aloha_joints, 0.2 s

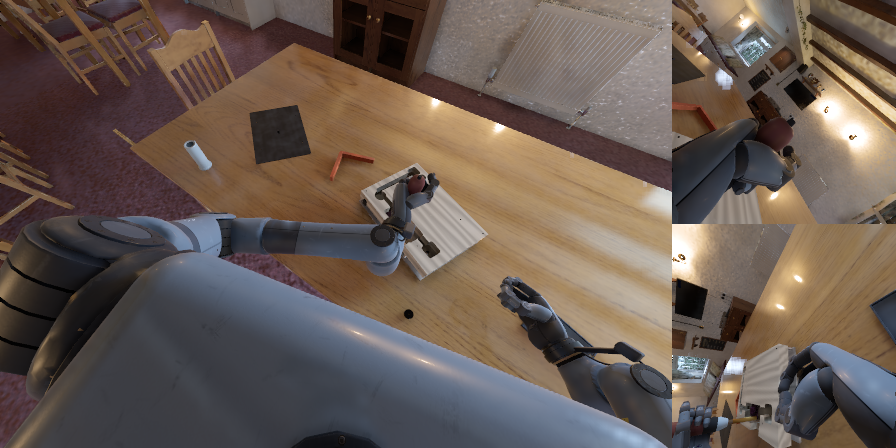R joints -49 53 10 124 131 -29 27, 360 -286 121, 35 94 1, 77 -29 -56, 0, tips 18 39 107, 24 50 109, 6 43 72, -13 41 64. L joints 24 29 -65 119 125 67 -9, 507 -78 213, 68 -73 3, -73 -68 -2, 0, tips 38 -59 104, 24 -37 71, 6 -35 70, -12 -32 64. Torso joints 672. Base. Head 21 62. Camera 110 23 648, 44 17 -88, 36 -93 0
[0.418, 0.506, -1.128, 2.073, 2.185, 1.175, -0.152, 0.00, 0.038, -0.059, 0.104, 0.024, -0.037, 0.071, 0.006, -0.035, 0.070, -0.012, -0.032, 0.064, -0.850, 0.917, 0.183, 2.163, 2.284, -0.505, 0.479, 0.00, 0.018, 0.039, 0.107, 0.024, 0.050, 0.109, 0.006, 0.043, 0.072, -0.013, 0.041, 0.064, 0.672, 0.000, 0.000, 0.000, 0.366, 1.086]

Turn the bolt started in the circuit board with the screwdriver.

[0.397, 0.433, -1.123, 2.034, 2.127, 1.271, -0.181, 0.00, 0.037, -0.063, 0.102, 0.023, -0.045, 0.056, 0.008, -0.045, 0.057, -0.011, -0.044, 0.054, -0.849, 0.917, 0.182, 2.163, 2.283, -0.504, 0.480, 0.00, 0.018, 0.040, 0.107, 0.024, 0.050, 0.108, 0.006, 0.043, 0.072, -0.013, 0.041, 0.064, 0.672, 0.000, 0.000, 0.000, 0.366, 1.086]
